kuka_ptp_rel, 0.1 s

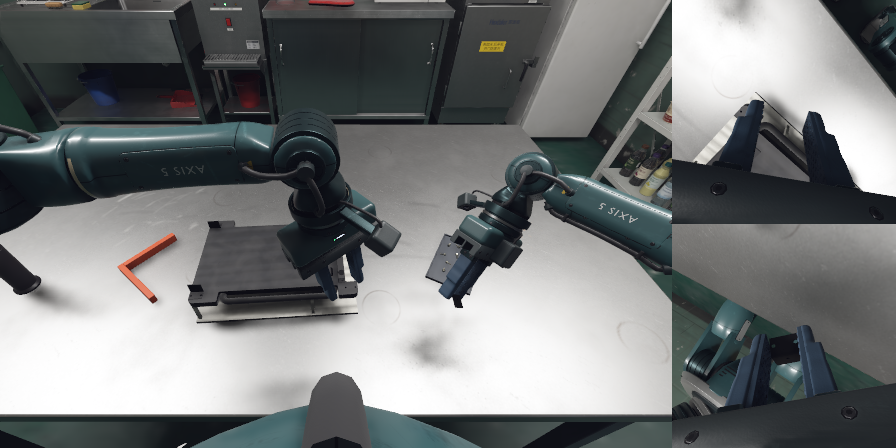R joints 61 49 -69 88 -71 90 11, 415 -190 889, -39 46 -80, 30 -76 -58, 23. L joints 87 22 -87 109 -90 82 -60, 377 -10 965, -2 -18 -98, -55 82 -14, 34. Torso joints 400. Base. Head 0 44. Camera 112 0 1332, 72 0 -69, 0 -100 0

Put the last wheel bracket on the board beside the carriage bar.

R: PTP_REL {A1 0.21, A2 -1.59, A3 0.09, A4 -2.45, A5 2.87, A6 0.22, A7 6.64}
R: GRIP(20.3)
L: PTP_REL {A1 -0.45, A2 1.79, A3 1.30, A4 0.20, A5 0.43, A6 -1.43, A7 4.92}
L: GRIP(38.1)
